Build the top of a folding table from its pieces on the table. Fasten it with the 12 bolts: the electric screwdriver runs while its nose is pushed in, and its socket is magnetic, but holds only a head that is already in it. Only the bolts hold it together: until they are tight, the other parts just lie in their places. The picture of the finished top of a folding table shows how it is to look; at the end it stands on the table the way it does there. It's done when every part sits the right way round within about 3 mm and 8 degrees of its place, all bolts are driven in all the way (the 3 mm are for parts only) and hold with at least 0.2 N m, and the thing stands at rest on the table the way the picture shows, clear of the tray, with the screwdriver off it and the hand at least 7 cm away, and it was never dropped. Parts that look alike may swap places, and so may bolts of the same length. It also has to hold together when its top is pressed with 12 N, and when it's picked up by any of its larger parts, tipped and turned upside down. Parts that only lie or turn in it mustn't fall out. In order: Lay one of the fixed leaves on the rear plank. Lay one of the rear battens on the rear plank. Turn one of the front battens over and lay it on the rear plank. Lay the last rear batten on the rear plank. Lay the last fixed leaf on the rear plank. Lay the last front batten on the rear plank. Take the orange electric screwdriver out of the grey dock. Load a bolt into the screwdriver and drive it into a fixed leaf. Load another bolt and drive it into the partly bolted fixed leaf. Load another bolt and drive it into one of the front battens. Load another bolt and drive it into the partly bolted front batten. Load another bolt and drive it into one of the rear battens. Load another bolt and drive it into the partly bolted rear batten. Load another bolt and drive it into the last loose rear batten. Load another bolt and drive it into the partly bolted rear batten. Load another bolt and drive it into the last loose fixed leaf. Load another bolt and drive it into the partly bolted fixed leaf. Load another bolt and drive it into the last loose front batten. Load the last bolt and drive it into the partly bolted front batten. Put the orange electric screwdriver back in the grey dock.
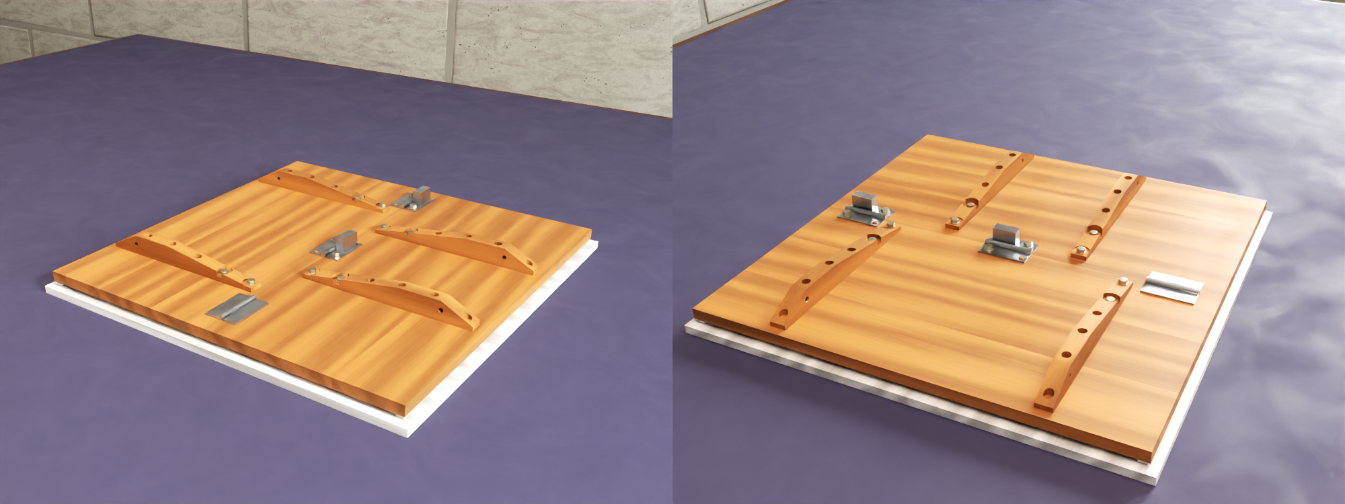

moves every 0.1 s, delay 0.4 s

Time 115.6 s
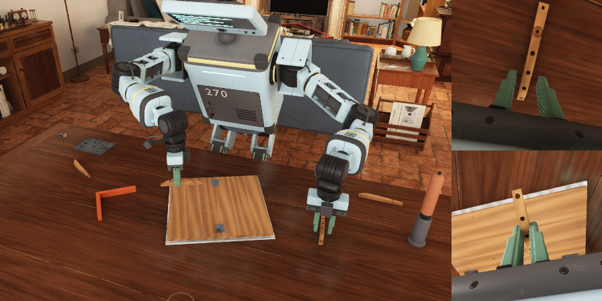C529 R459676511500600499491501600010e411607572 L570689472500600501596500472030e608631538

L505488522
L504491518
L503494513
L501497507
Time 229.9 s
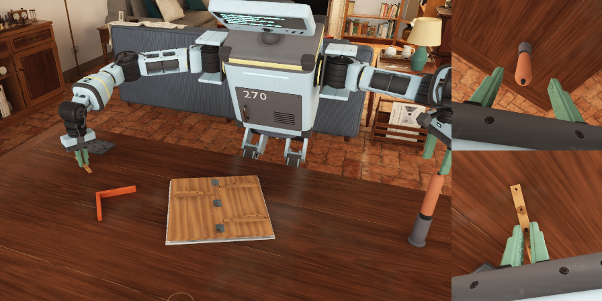C529 R364687559500600499424500435011e400612624 L633628464500600500489500599065e658603530

R542498477500490500500
R542498475500490500500e503496484
R543498474500490499500
R543498475500490499500
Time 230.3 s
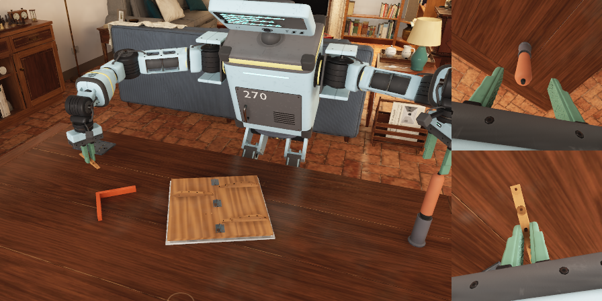C529 R378680551501600500431500427011e400610622 L633628464500600500489500599065e658603530

R543498475499490500500
R543499475500491500500
R542499475500491500500
R542499475500490500500e512498472
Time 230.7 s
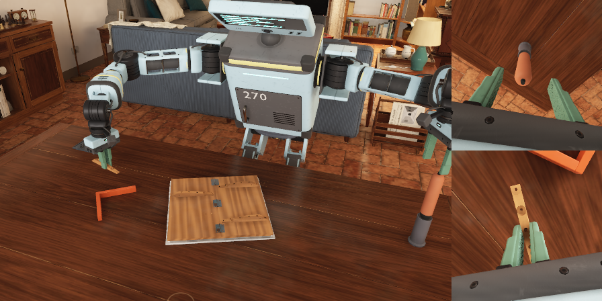C529 R396679540501600500443501418011e402609614 L633628464500600500489500599065e658603530

R543499475500490499500
R544499475499490499500
R543500476499490500500
R543497475500490500500
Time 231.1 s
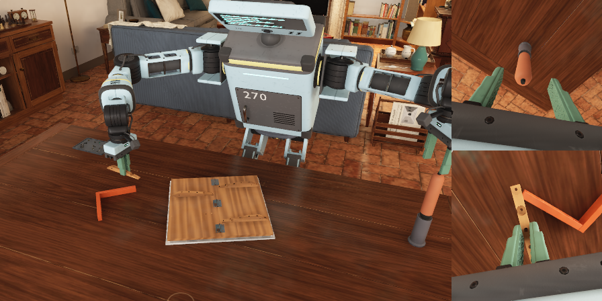C529 R415679529501600500456500410011e406609602 L633628464500600500489500599065e658603530

R544498475500490500500
R543498476500491500500e523498469
R542498477500491500500
R542498476499490500500
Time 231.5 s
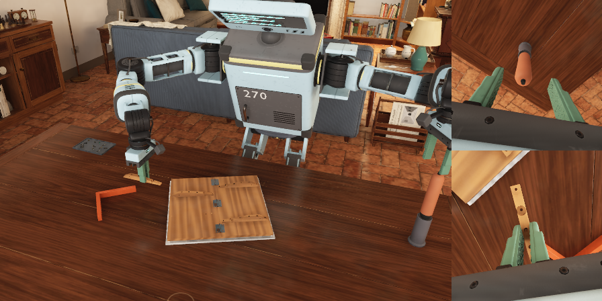C529 R434678517501600500470500404011e414610588 L633628464500600500489500599065e658602530

R543497475499490500500
R542499476500490500500
R542499476500490500500
R540499477499491500500
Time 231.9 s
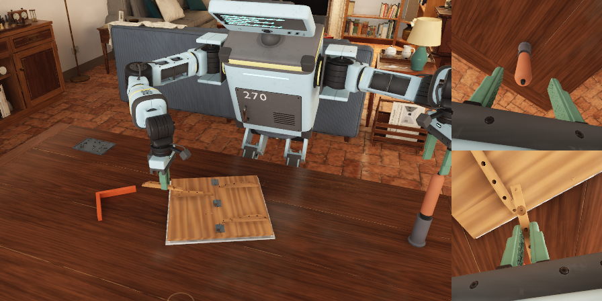C529 R453677506501600500485500401011e425610574 L633628464500600500489500599065e658603530

R535498479499492500500
R527498484499493500500
R518499490500496500500
R510500495500498500500
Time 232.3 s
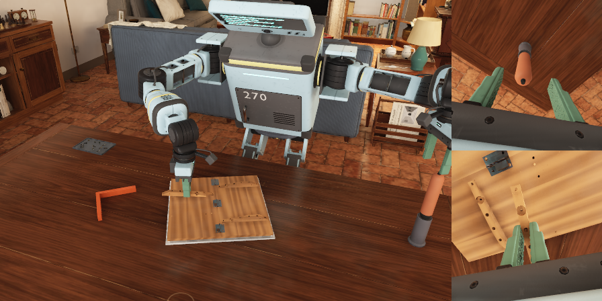C529 R469677497501600500498500400010e436611565 L633628464500600500489500599065e658603530

hold
hold
hold
hold
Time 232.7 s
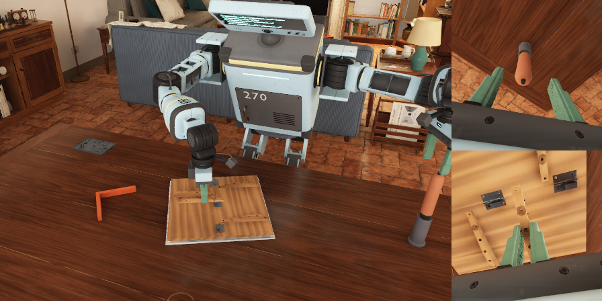C529 R482676489501600500508500400011e449612558 L633628464500600500489500599065e658603530

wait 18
R499500499
R497503499
R493507500
R487513499
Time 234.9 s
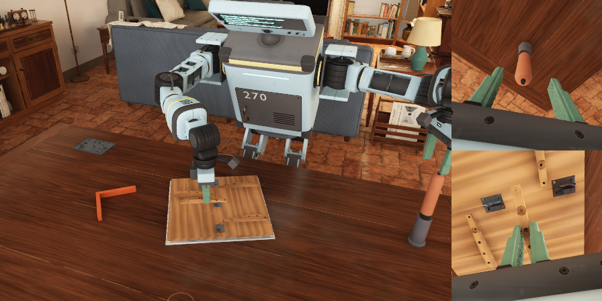C529 R483676489501600500509500400011e449612558 L633628464500600500489500599065e658603530

R484517498
R485519499
R489516499
R494513500
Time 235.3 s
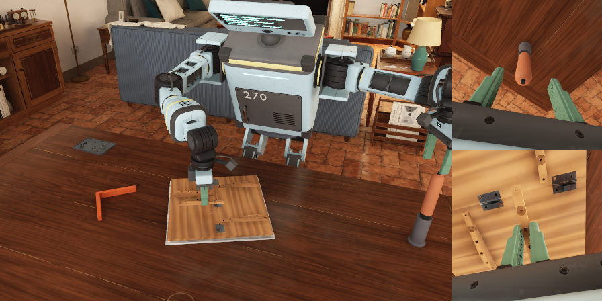C529 R479679489501600500509500400010e449613558 L633628464500600500489500599065e658603530

R498508500
R499506500
R500504500
R501503500
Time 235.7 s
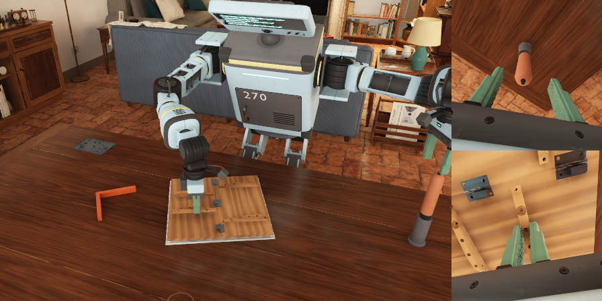C529 R475686488501600500509500400010e448617559 L633628464500600500489500599065e658603530

hold
hold
R500501500
hold
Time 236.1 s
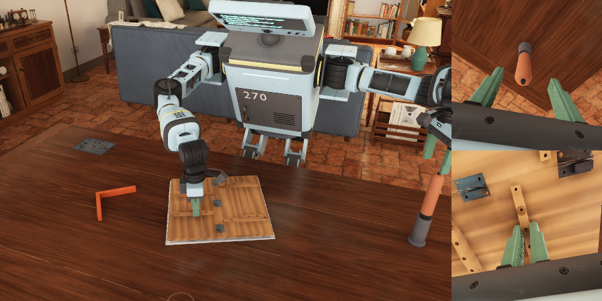C529 R474688488501600500509500400011e448618559 L633628464500600500489500599065e658603530

R500501500
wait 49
R500500500500500500514
R500500500500500500511
hold
hold
R500498500
R500495500
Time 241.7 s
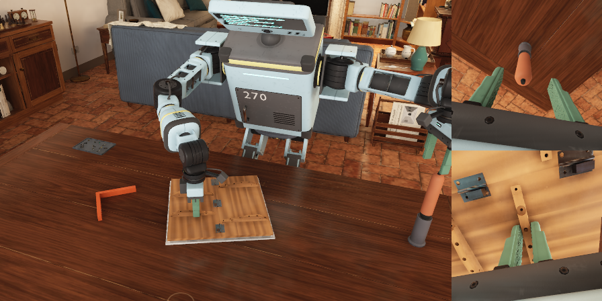C529 R474688488501600500509500400025e448618559 L633628464500600500489500599065e658603530

R500488500
R500481501
R497477505500502500500e491484503
R492478512500506500500
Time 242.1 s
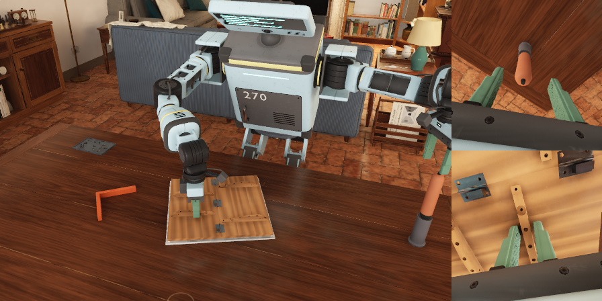C529 R474687488501600500509500400022e448618559 L633628464500600500489500599065e658603530

R486483521500510500488
R481490530501515500500
R477493536500518500500
R474495540500520500500
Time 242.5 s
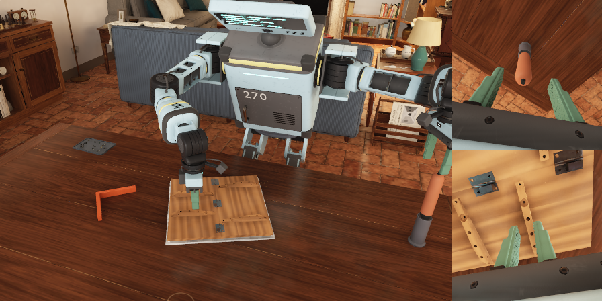C529 R474679490501600500506500400022e445613560 L633627464499600500489500599065e658603530

R473496542500521500500
R473497542501521500500
R474498541501521499500
R474498542500521499500e471495540
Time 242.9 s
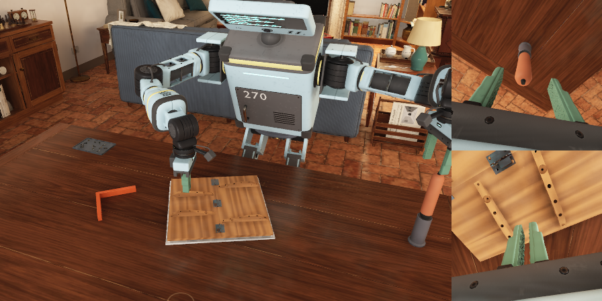C529 R464675506501600499479499402009e426608573 L633628464499600500489500599065e658603530

R473497542500520500500
R473496542501520500500
R473497542501521500500
R473497541501521500500
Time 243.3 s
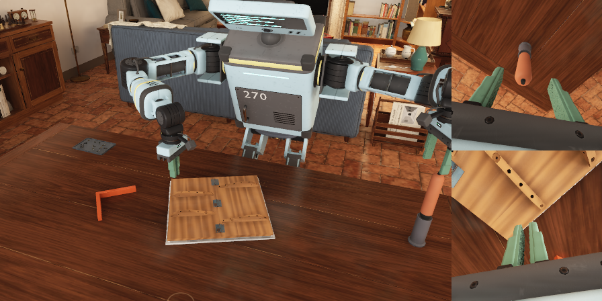C529 R452673525501600499449499414009e412607590 L633628464499600500489500599065e658603530

R473497542501521500500
R473497542500520500500
R473497541500520500500
R473498542501521500500
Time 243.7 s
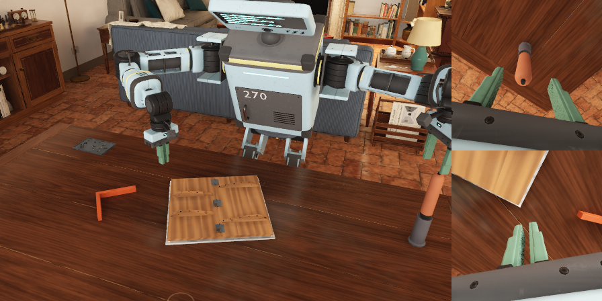C529 R442672542501600499427500431009e405606605 L633628464499600500489500599065e658603530

R474498541501521500500
R474497541500520500500
R475497539500519500500
R478497535501518500500
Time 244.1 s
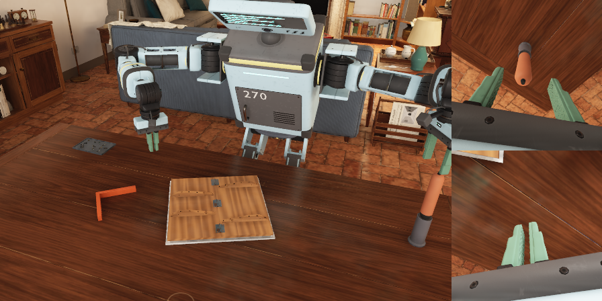C529 R430671560500600499409500458009e400607628 L633628464499600500489500599065e658603530

R482498528501514500500
R488499519500509500500
R493499510500505500500
hold
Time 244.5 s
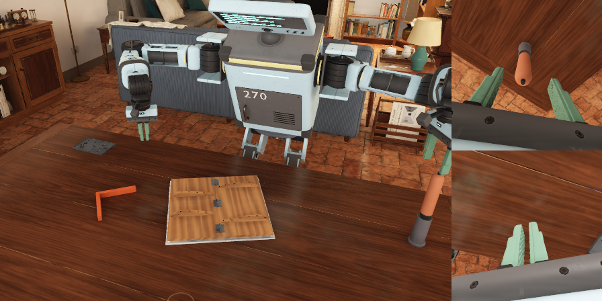C529 R418669580500600499400500490009e402608655 L633628464499600500489500599065e658603530

hold
R500500500
hold
hold
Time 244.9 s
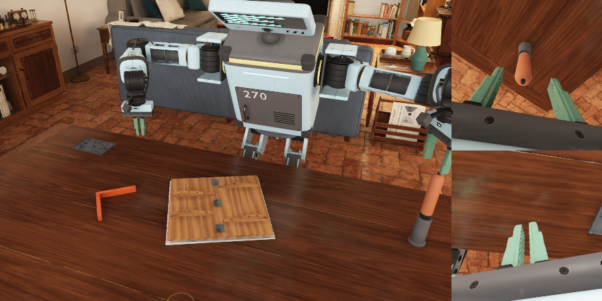C529 R415669585500600499400500499009e404608661 L633628464499600500489500599065e658603530

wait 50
L501501500
L504503500
L507508500
L510515501
L510522501
L507527500
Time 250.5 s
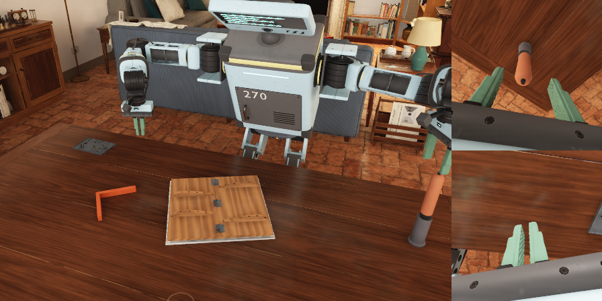C529 R415669585500600499400500499009e404608661 L633628464500600500489500599065e658603530

L504530500
L501529500
L500526500
L500520500
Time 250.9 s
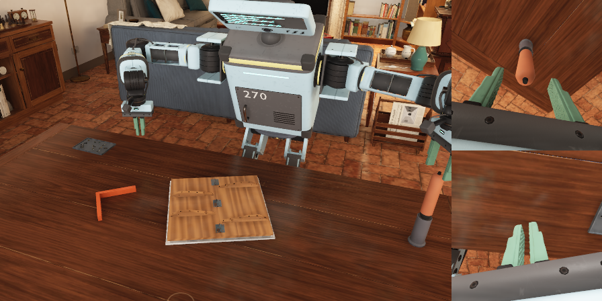C529 R415669585500600499400500499009e404608661 L637634464500600500489500599065e661605533

L500514499
L500509500
L500505500
hold
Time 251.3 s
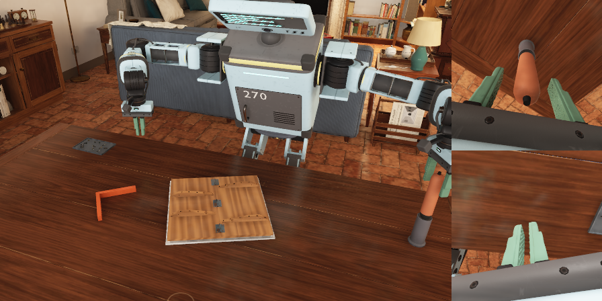C529 R415669585500600499400500499009e404608661 L638648464500600500489500599065e663609535

hold
L500500500500500500460
L500500500500500500460
L500500500500500500460
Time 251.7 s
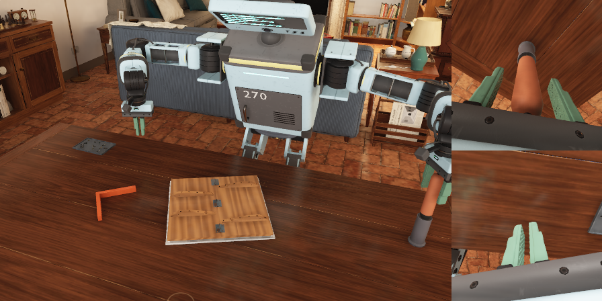C529 R415669585500600499400500499009e404608661 L638651464500600500489500599065e663610536

L500500500500500500460
L500500500500500500465
hold
hold
